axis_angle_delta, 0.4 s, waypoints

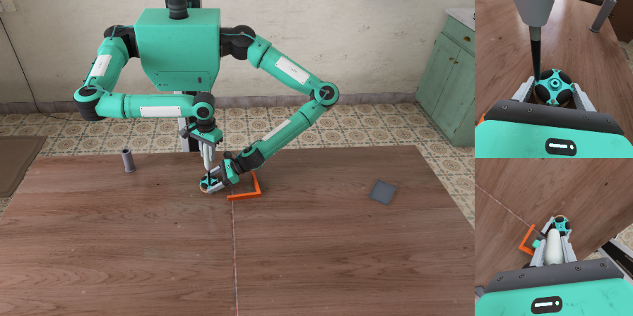R 499 126 190, 0 -1 -100, -58 -82 0, 30. L 469 120 17, 14 -84 -52, -99 -16 0, 77. Base. Camera 1443 240 989, -76 -1 -65, 0 100 0

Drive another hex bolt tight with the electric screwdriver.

right position: 0.0 -0.1 -0.6; gripper: 2.0
left position: -0.1 0.1 -0.5; rotation: 0.89 0.46 -0.01 0.5; gripper: 6.2
base: 0.0 0.0 0.0
